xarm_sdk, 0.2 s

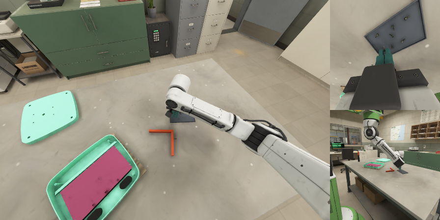R 804 3 798, 0 1 -100, -61 -79 -1, 6. Base. Head -20 56. Camera 509 171 1346, 52 -19 -83, -34 -94 0
arm.set_servo_cartesian([803.8, 3.1, 798.3, -179.6, 0.2, -37.7])
arm.set_gripper_position(55)
base.move(0.0, 0.0, 0.0)
head.move(-19.9, 56.1)

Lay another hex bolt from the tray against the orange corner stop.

arm.set_servo_cartesian([781.6, 8.2, 817.2, -179.6, 0.1, -22.0])
arm.set_gripper_position(1)
